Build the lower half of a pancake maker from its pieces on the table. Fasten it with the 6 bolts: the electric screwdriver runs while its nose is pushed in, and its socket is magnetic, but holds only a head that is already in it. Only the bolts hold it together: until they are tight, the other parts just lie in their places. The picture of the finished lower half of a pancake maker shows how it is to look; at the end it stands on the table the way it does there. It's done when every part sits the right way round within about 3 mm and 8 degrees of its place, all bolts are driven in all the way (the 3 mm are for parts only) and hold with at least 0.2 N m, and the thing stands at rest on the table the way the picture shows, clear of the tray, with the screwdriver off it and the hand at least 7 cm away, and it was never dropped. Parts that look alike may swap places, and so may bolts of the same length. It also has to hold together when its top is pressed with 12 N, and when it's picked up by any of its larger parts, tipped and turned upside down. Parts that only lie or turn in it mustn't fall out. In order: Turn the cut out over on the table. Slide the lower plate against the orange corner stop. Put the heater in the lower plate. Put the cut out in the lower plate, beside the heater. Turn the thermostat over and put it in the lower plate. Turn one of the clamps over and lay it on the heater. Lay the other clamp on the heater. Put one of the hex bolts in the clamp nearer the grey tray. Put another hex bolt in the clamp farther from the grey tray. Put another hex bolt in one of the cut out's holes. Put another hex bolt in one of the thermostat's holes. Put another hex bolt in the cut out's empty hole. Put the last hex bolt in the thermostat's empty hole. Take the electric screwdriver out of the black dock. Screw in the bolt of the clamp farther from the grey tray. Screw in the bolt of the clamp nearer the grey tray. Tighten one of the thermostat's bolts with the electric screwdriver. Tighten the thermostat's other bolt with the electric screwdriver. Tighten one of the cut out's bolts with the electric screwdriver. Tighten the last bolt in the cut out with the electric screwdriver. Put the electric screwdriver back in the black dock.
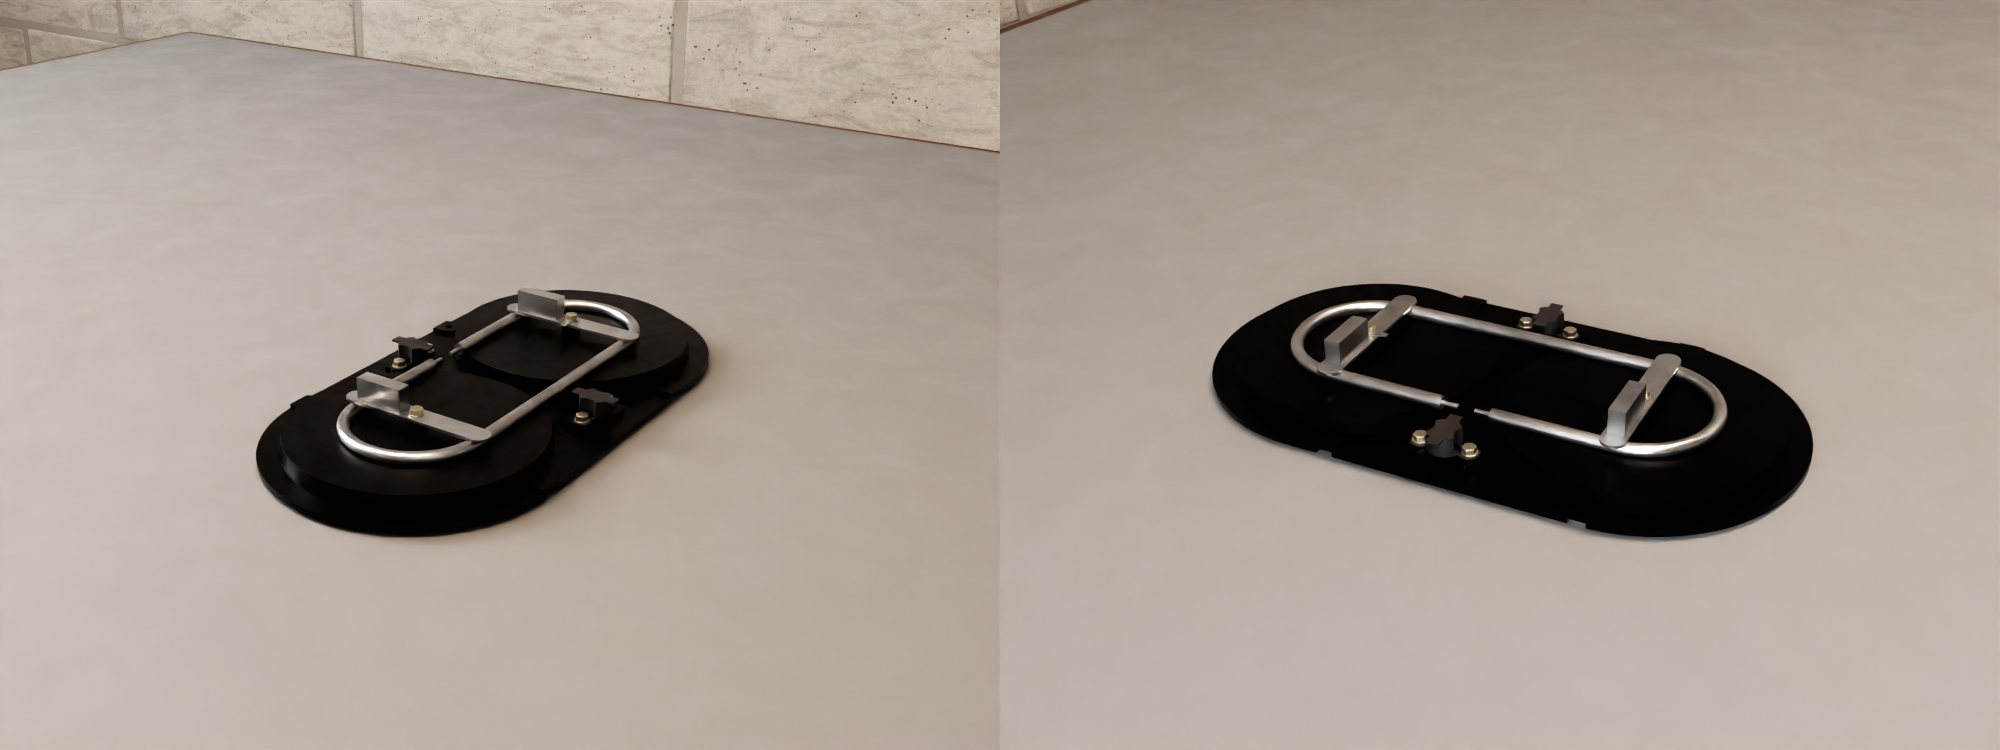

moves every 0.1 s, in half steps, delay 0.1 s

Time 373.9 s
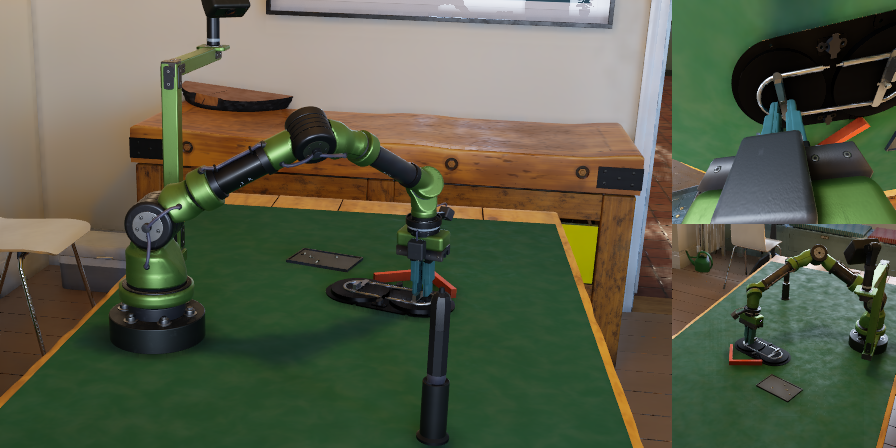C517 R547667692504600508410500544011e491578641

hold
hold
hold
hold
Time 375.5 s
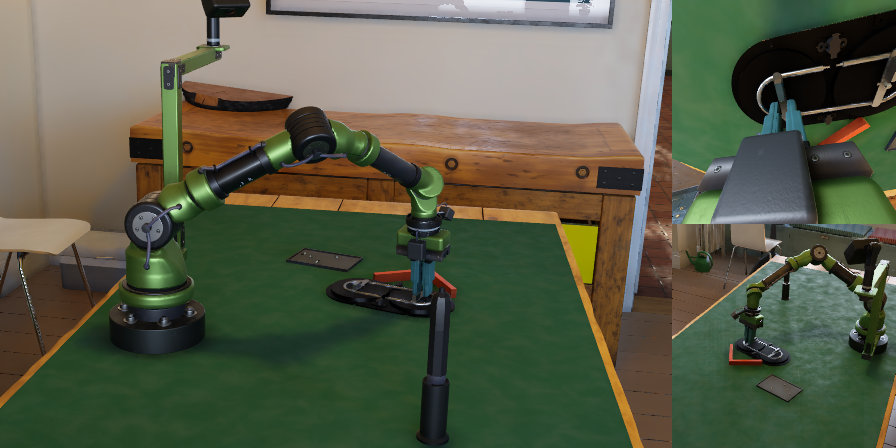C517 R547667692504600508410500544011e491578641

hold
hold
hold
hold
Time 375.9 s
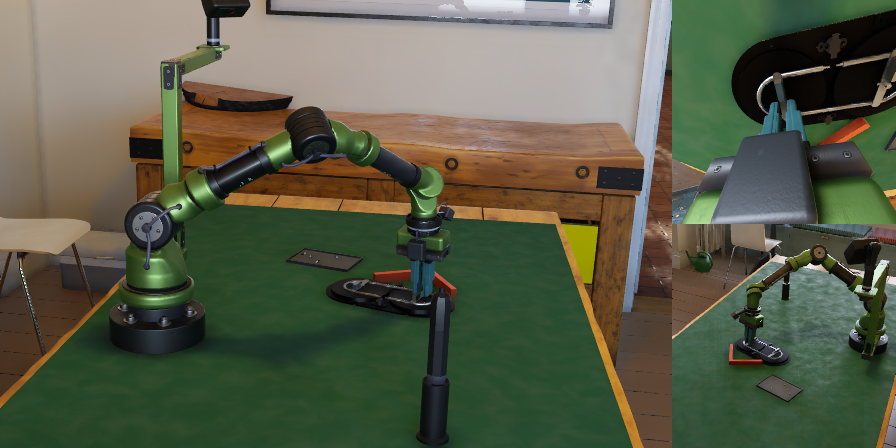C517 R547667692504600508410500544011e491578641

hold
hold
hold
hold
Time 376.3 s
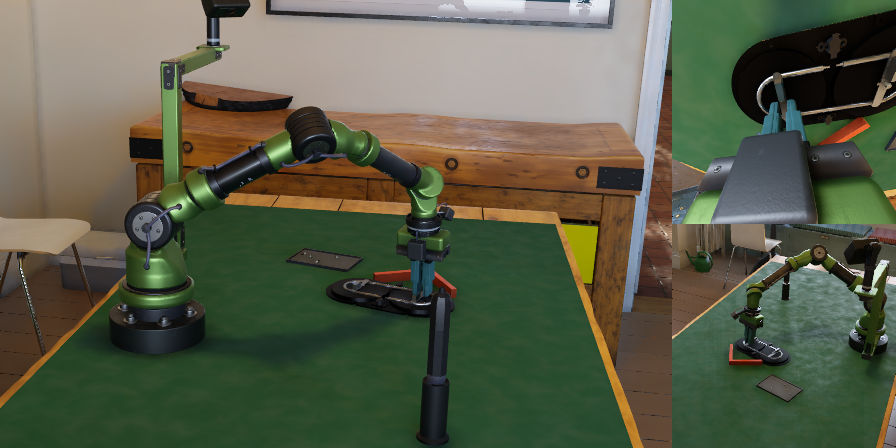C517 R547667692504600508410500544011e491578641

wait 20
R500498500
R500492500
R497482504500496500500
R487474515499486503500
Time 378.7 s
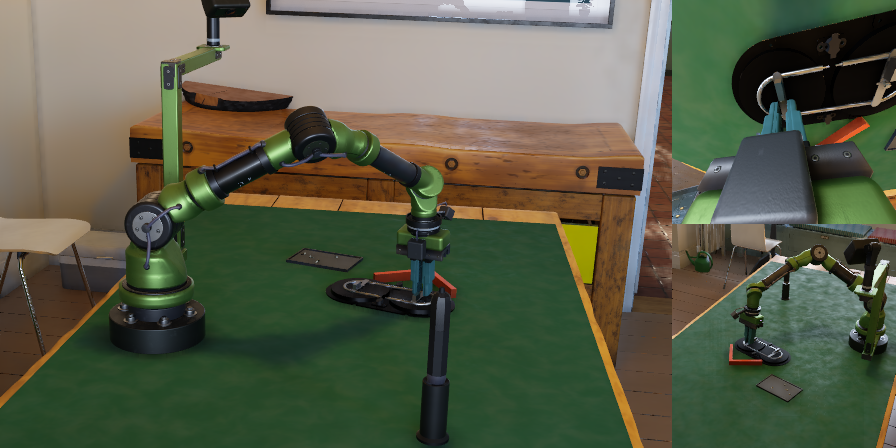C517 R547666692504600508410500544011e491578641

R474472530498474505504
R454480553498456510500e502502519
R438488569498440514500
R429494580501432517500
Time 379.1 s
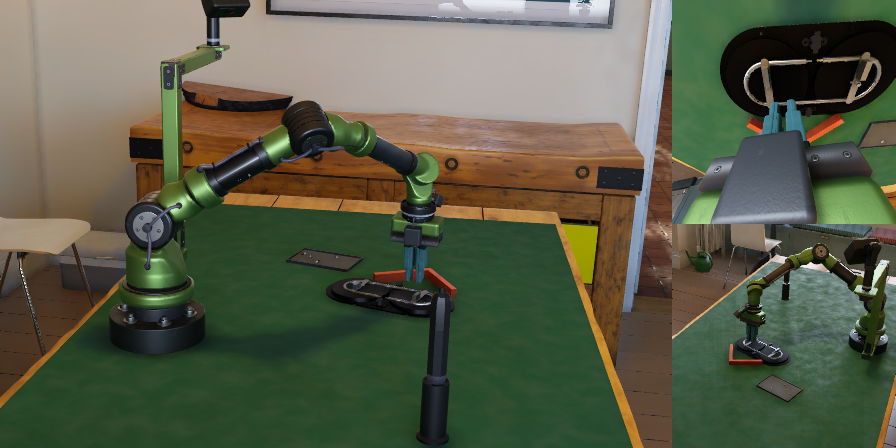C517 R542661699499600507403497525011e490576643

R427496581504430518497
R424496582507428519500
R423496585509428518500
R424498587513428518507e509536556
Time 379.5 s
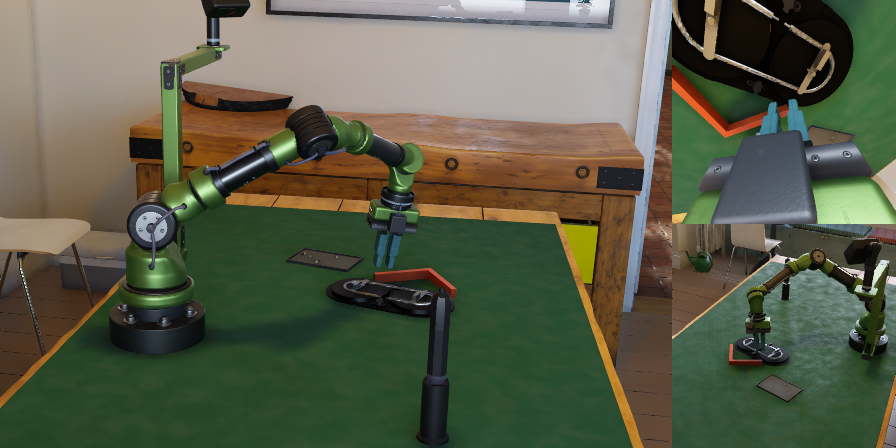C517 R526660716483598505405484474015e491580653

R426502586516428519500
R425502584518430520500
R423502585521432521500
R422500583524432522500
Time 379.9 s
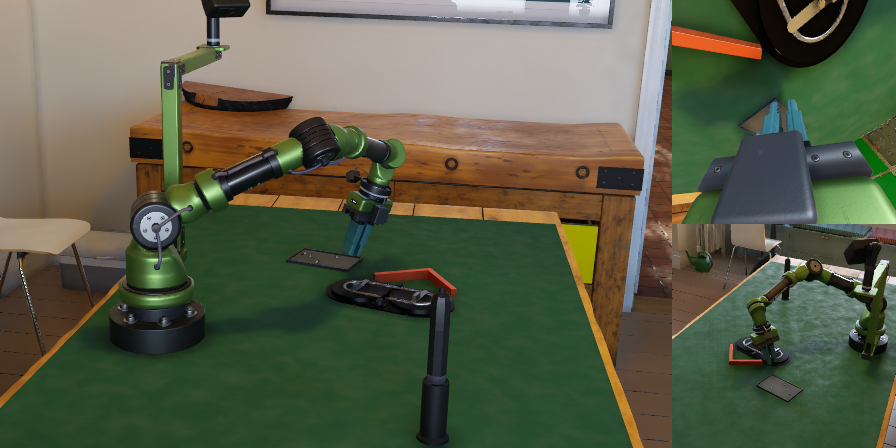C517 R510659734467594502434478428012e492587666

R419498582526434523500
R420502580530438521500
R427510574529442519500
R444520560525454515500
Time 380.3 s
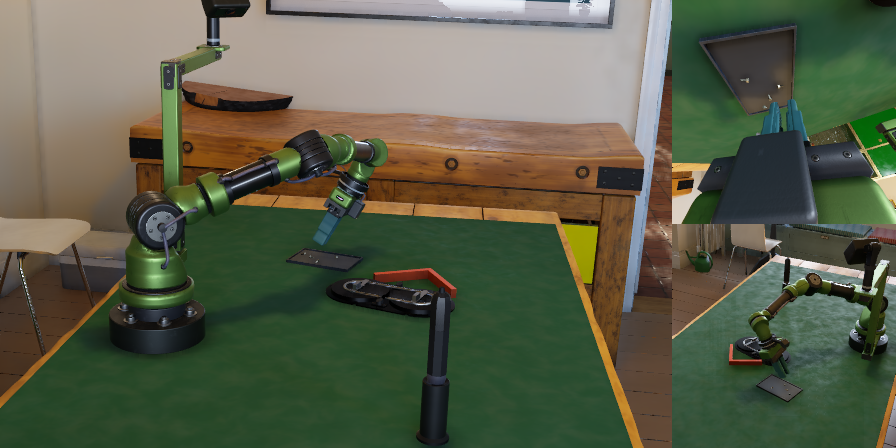C517 R492660751452588499479487403012e489596682

R463530544519470511500
R482530524510484506500
R494524507
R500512500
